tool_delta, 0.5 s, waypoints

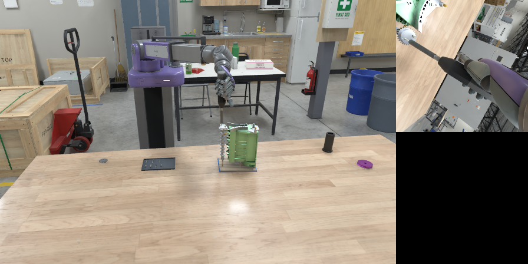R 58 316 1000, -64 43 -63, 75 20 -63, 0, tips 65 96 79, 21 42 87, 5 33 80, -11 30 75, -28 36 71. Base. Camera 659, -1 42 91, 100 1 0

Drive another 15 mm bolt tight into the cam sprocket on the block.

R501501502500501500500t499499501i500499496m500499495r500500496l500500498 B500500500
